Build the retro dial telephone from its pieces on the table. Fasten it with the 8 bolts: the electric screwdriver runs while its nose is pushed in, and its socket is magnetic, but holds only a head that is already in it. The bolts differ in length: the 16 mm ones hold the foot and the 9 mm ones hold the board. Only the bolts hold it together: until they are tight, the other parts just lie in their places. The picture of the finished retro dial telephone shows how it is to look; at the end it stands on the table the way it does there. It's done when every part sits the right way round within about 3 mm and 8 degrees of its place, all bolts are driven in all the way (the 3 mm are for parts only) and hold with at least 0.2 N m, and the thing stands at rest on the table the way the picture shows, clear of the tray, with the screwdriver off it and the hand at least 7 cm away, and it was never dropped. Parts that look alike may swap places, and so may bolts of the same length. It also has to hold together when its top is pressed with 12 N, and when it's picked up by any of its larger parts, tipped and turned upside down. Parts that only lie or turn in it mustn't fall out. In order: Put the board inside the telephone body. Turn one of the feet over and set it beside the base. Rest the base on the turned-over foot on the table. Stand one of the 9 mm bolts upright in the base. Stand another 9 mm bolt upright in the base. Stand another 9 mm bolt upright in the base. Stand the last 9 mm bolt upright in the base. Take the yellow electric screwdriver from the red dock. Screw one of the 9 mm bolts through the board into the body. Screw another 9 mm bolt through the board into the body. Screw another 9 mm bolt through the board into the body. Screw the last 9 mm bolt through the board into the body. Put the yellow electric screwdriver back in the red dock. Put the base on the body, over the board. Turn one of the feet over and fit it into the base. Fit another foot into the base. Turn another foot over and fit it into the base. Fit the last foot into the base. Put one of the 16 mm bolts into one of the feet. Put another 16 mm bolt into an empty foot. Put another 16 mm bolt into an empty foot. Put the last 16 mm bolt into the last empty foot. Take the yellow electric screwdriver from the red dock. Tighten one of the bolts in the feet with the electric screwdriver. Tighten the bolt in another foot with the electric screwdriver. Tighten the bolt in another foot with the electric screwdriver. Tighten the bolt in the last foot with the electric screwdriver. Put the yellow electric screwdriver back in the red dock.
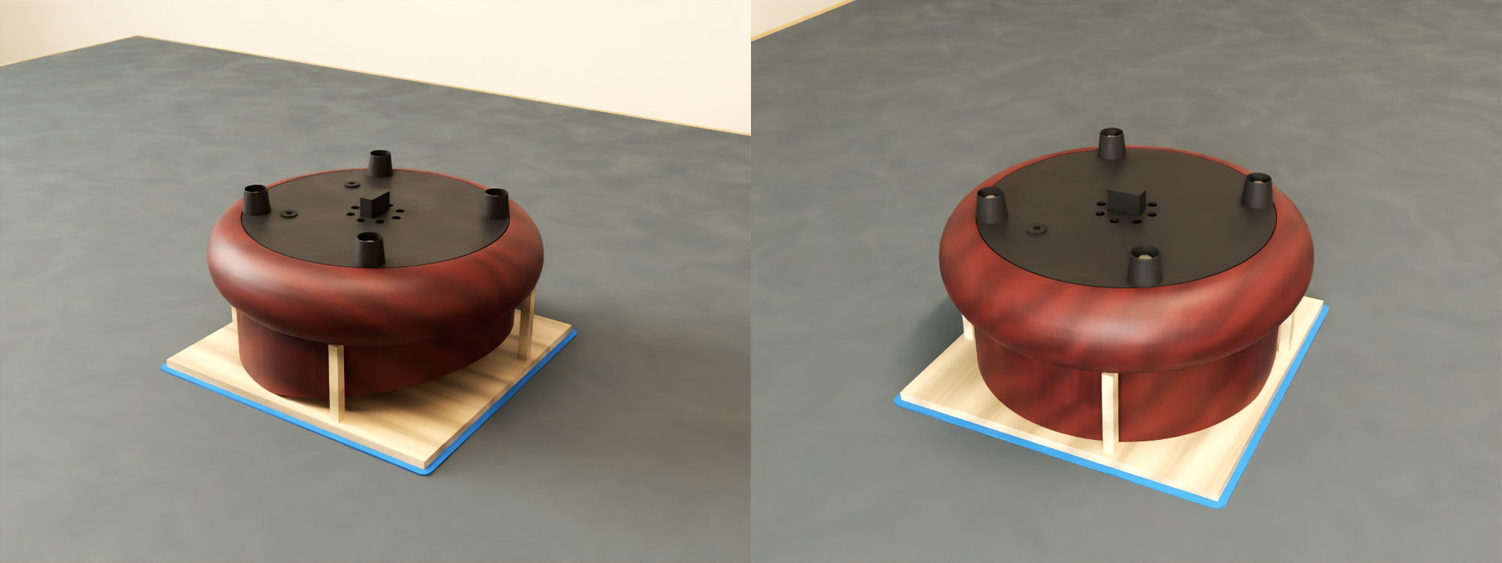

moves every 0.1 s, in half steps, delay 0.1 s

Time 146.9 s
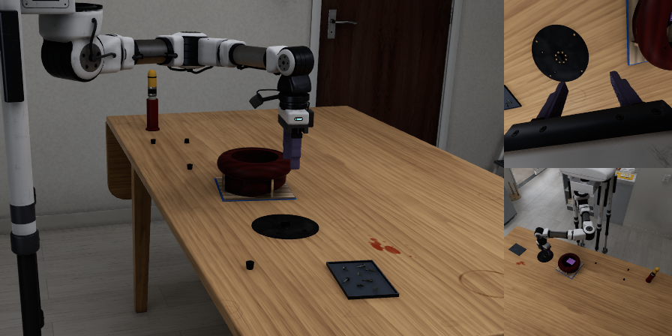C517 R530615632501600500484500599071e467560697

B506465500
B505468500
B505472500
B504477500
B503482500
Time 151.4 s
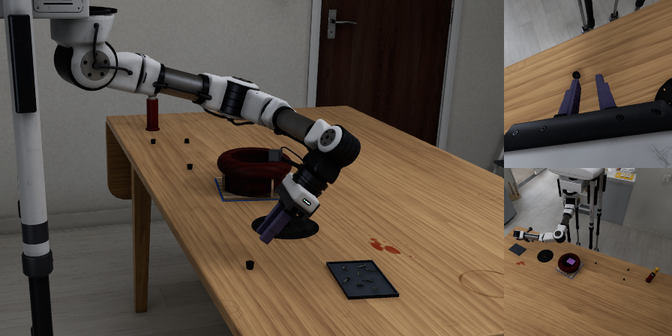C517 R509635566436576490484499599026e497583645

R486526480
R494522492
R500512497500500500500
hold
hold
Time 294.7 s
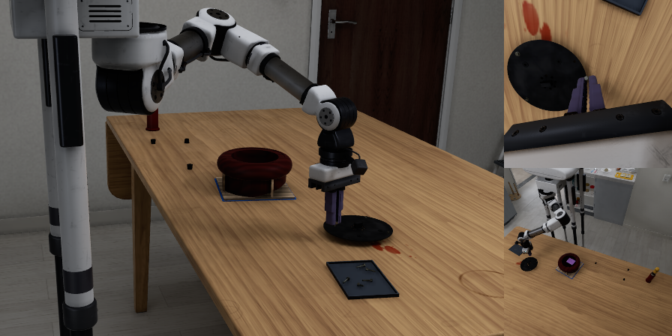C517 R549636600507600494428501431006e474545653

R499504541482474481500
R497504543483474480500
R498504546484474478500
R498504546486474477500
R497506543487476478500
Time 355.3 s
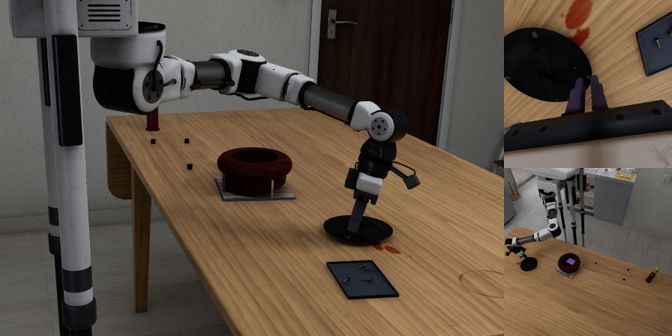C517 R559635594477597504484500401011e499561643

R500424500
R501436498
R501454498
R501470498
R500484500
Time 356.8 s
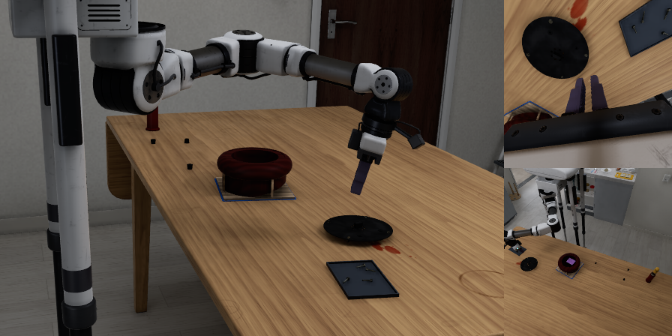C517 R560617594477597504484500401011e499553643

B499509500
B499512500
B499515500
B499519500
B499521500
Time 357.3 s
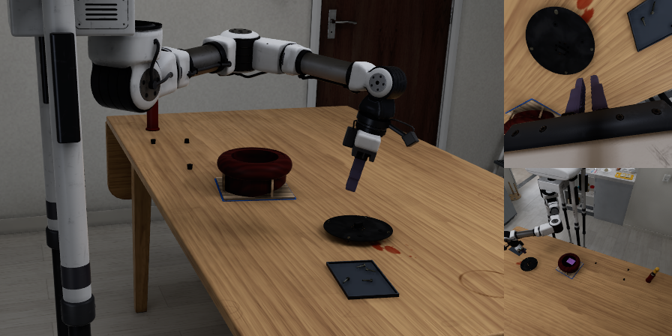C517 R557617600477597504484500401011e496553650

B499524500
B499526500
B499529500
B498532500
B498534500
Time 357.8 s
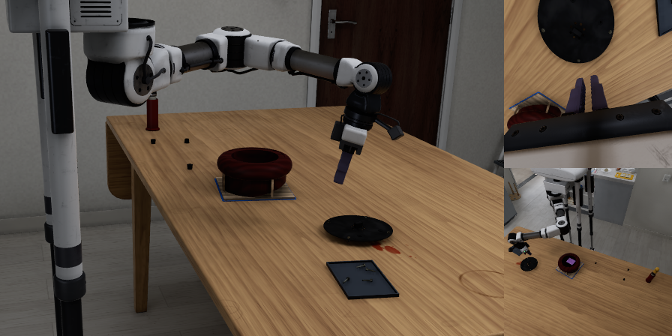C517 R551617614477597504484500401011e490553663

B498536500
B498538500
B498540500
B498541500
B498542500
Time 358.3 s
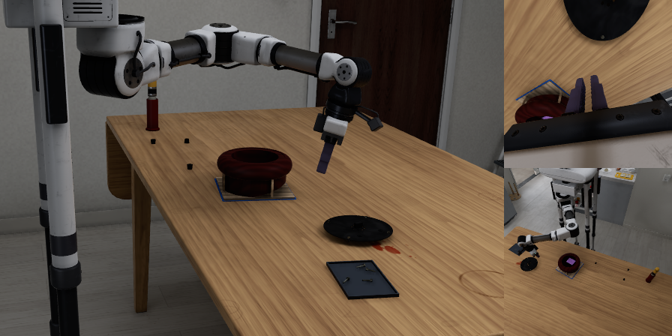C517 R543617633477597504484500401011e482553682

B498543500
B497545500
B497546500
B498546500
B498546500
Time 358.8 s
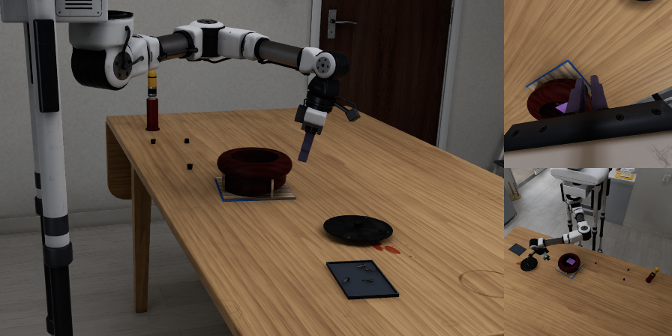C517 R534617655477597504484500401011e473553704

B498546500
B497546500
B497546500
B497546500
B498545500
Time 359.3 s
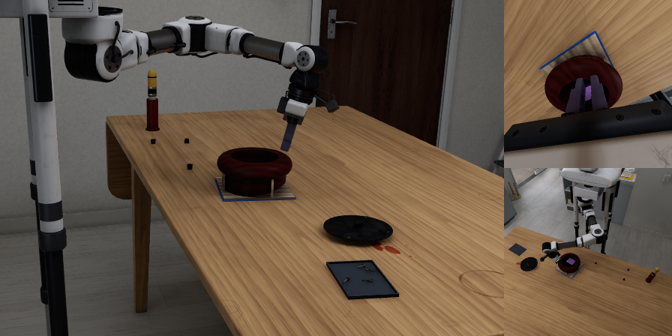C517 R525617678477597504484500401011e464553727

B498543500
B498542499
B498541499
B498540500
B498538501
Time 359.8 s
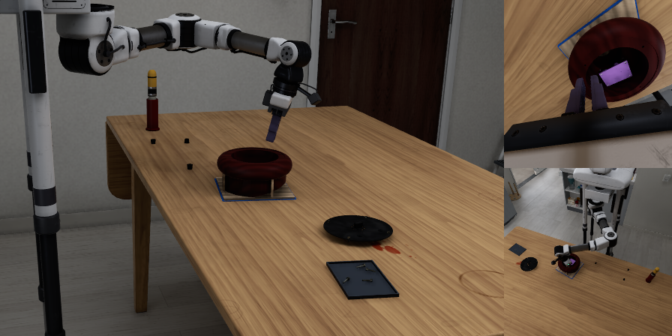C517 R516617698477597504484500401011e455553747

B498535500
B498533500
B498531500
B499529500
B499526500
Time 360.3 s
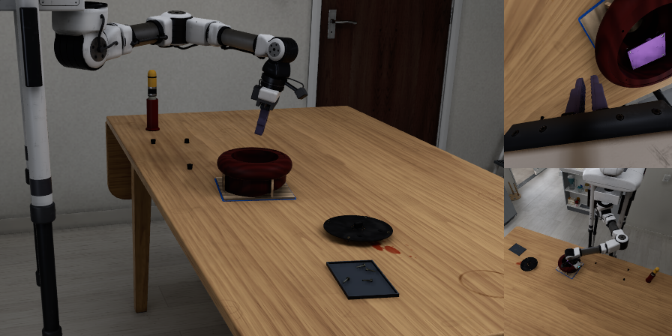C517 R509617714477597504484500401011e449553764

B499523500
B499521500
B499518500
B499515500
B499511500
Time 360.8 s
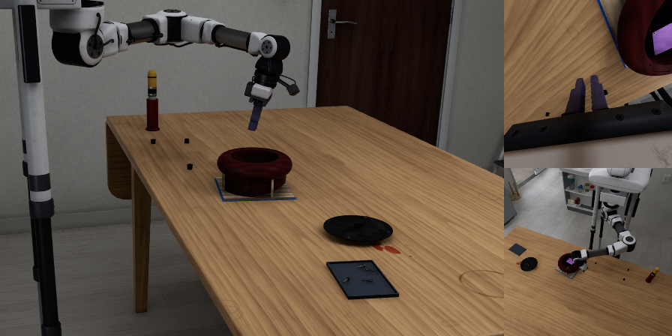C517 R505617724477597504484500401011e445553773

B500508500
B500505500
hold
hold
hold
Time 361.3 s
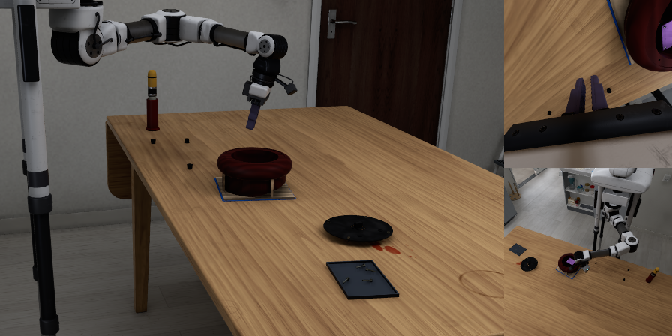C517 R505617726477597504484500401011e444553776

hold
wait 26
R499500502500500500505
R493498508500502500500
R487496518501504498509
R475490532500510497500
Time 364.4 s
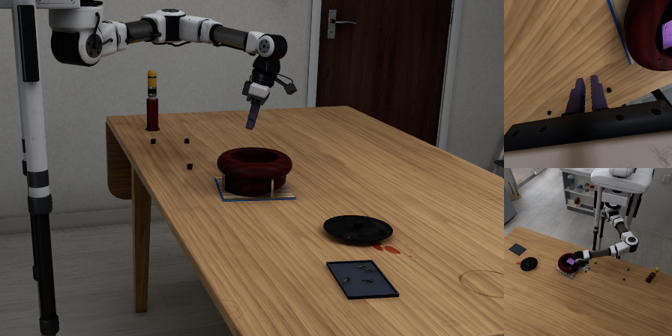C517 R504617727477597504483500402011e442552777

R464486548500514497518
R452482564498518496500
R443480575498520496507
R439480582498522496500
R441482584498522496505
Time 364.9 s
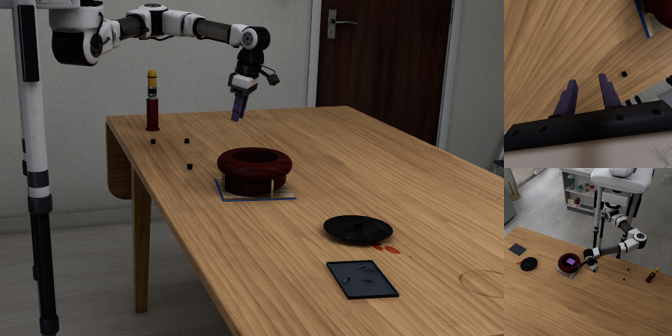C517 R492612743482598507468501405037e422549786

R441482584498522496500
R439480582498522496503
R439480580498522496500e400500514
R439480577497522497500
R439482577497522497500
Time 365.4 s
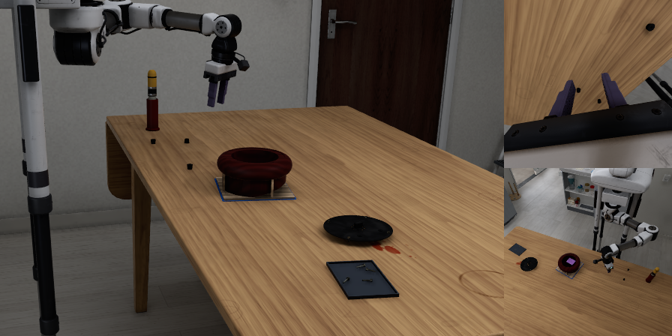C517 R475607765488599508449501414045e395548791

R442480579498522496500
R440478578497522497500
R440478578497522497504
R438480581497522497500
R437480583497522497500
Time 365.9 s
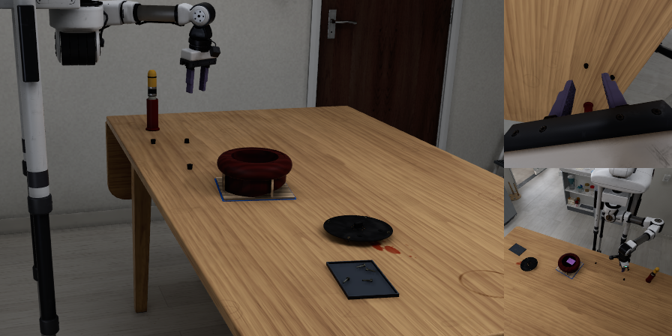C517 R459602785493599507433500426045e371548788

R437478583497522497500
R437478583497522497497
R437480583497524497500
R435482581497524497500e452512482
R438484581497522497500
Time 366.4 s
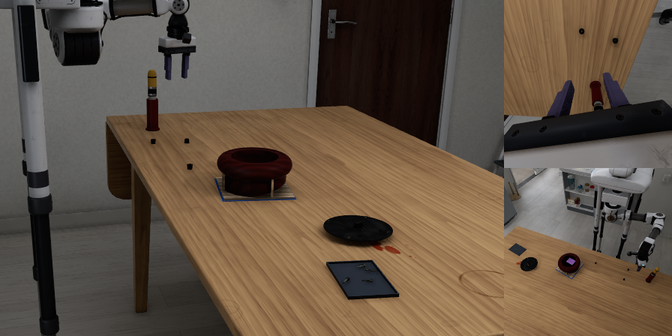C517 R442596807497600505419500442049e355549783

R439482580497522497500
R439482580496522499500
R442480577496522499500e485472487
R451486566497518497500
R460492553498514499500
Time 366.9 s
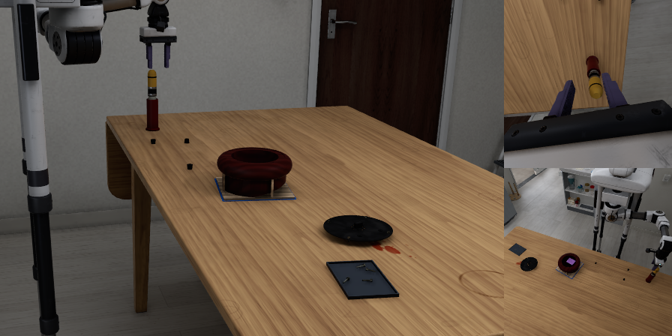C517 R425591828499600501409500459046e350547780

R478504531500510500500
R492516512
R500514503
hold
hold
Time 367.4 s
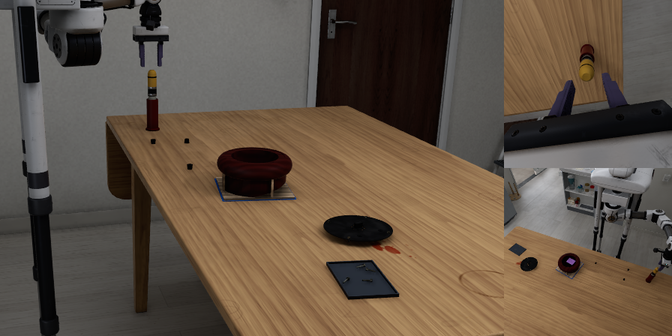C517 R421593834500600501406500465046e350548780

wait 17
R500502500
R501508498
R501518498
R501530498
R501542498
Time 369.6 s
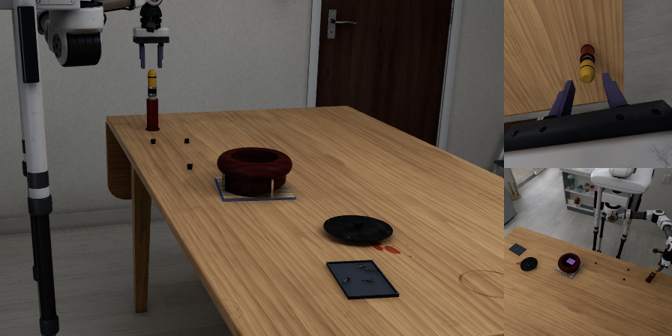C517 R421595834500600501406500465046e349549780

R503548500
R502550501
R502550501
R500550500
R500540500
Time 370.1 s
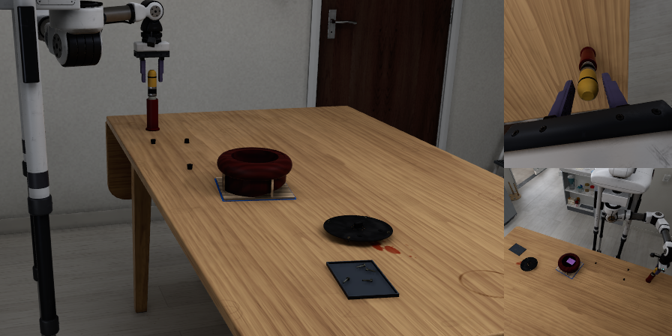C517 R422608834500600501406500465046e349556780

R500526500
R500512500
hold
hold
R500500500500500500471
hold
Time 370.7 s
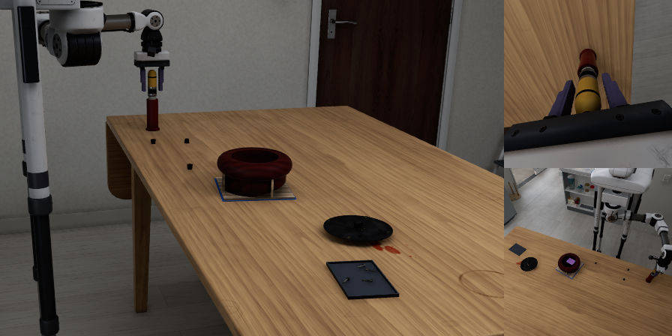C517 R422613834500600501406500465046e349558780

hold
hold
hold
hold
hold
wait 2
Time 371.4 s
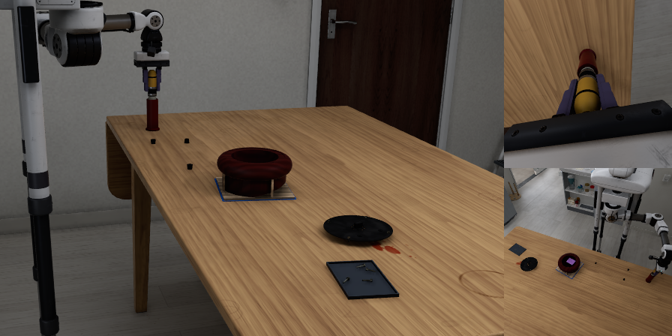C517 R421613834499600501406500465029e349558780

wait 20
R502496501
R502488501
R502476501
R500456500
R498442499
R498434499
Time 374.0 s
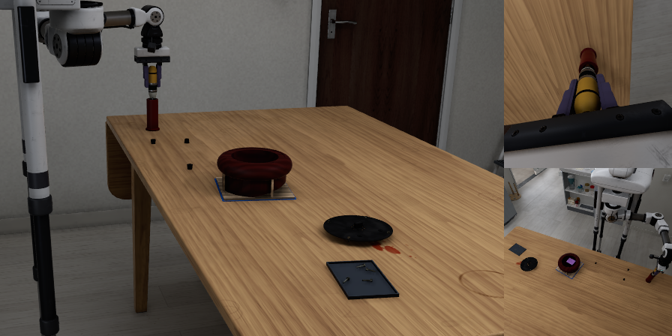C517 R422607834500600501406500465029e349553780

R500430497
R500422497
R501418498
R501422498
R501436498e510452495
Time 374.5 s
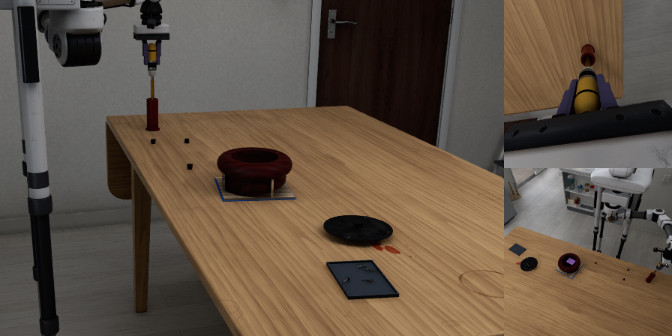C517 R422587833500600501406500465029e351543780

R500456500e507452492
R500474500
Re500484497
hold
hold
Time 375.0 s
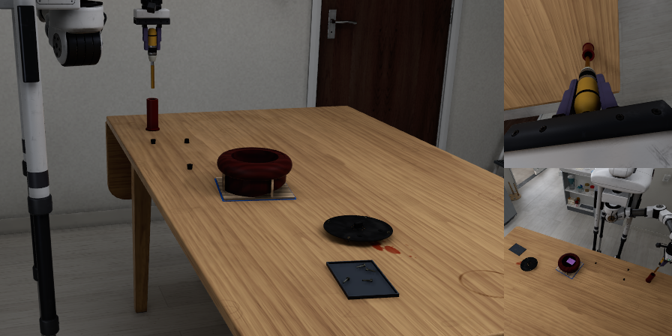C517 R422579833500600501406500465029e351536778

hold
hold
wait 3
B500498500
B500495500
B501492500
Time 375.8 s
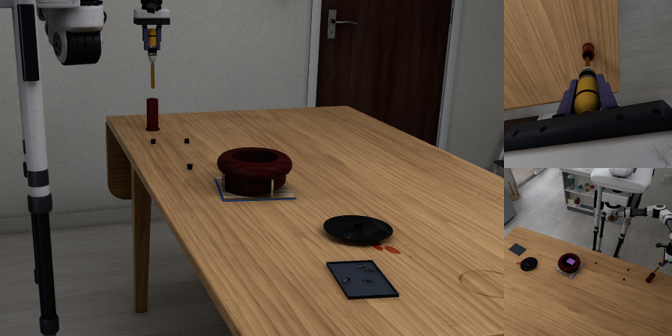C517 R422579832500600501406500465029e352536778

B501489500
R500498500 B501485500
B501482500
B501479500
B501477500
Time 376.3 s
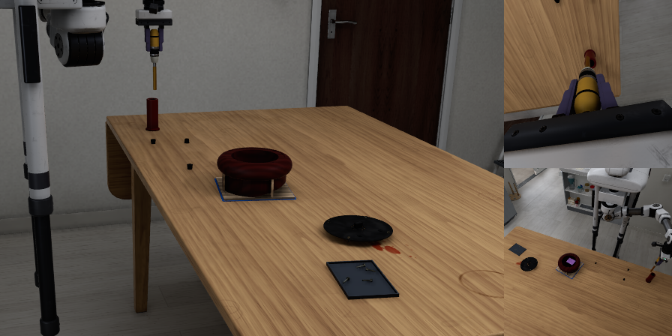C517 R425579825500600501406500465029e355536770

B501474500
B501472500
B502469500
B502467500
B502465500
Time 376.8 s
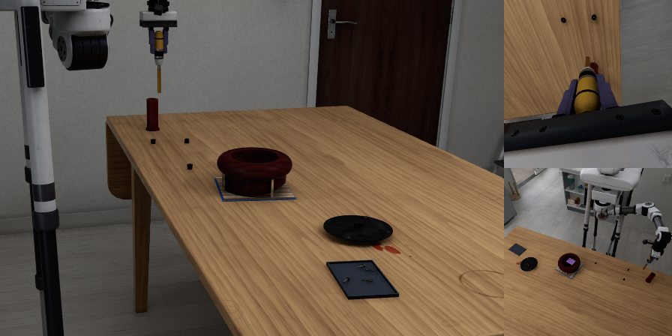C517 R431579810500600501406500465029e361536756

B502463500
B502461500
B502459500
B502458500
B502456500
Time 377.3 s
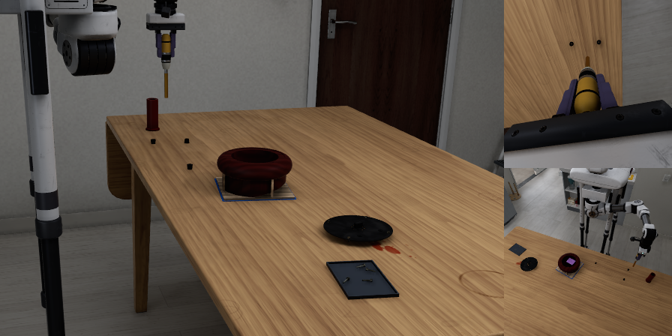C517 R439579791500600501406500465029e369536736

B502455500
B503455500
B503455500
B503454500
B502453500
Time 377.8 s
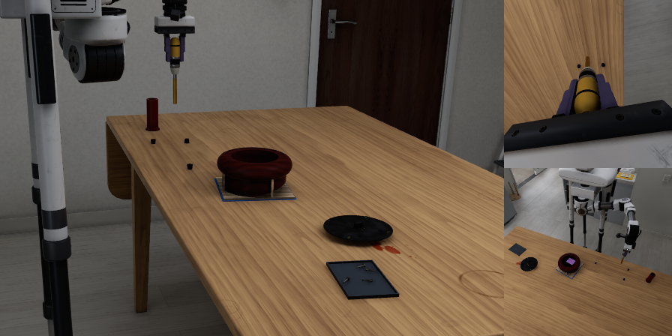C517 R449579769500600501406500465029e378536714

B502453500
B502454500
B503455500
B503456500
B502456500
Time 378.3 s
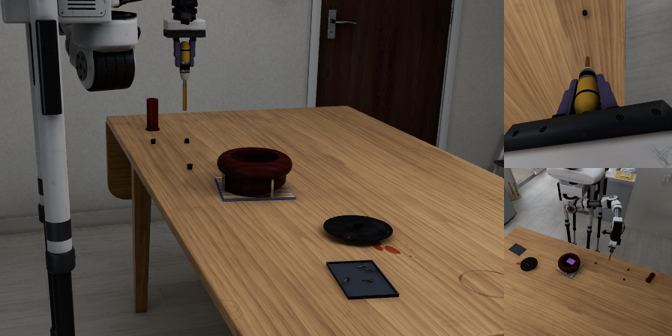C517 R458579746500600501406500465029e388536691

B502457500
B502458500
B502460500
B502462500
B502464500
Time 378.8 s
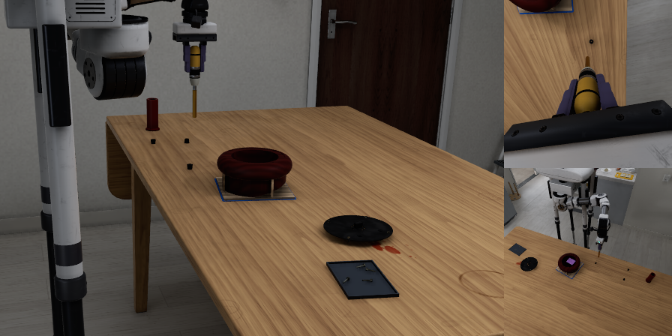C517 R467579726500600501406500465029e396536671

B502466500
B502468500
B502471500
B501473500
B501476500
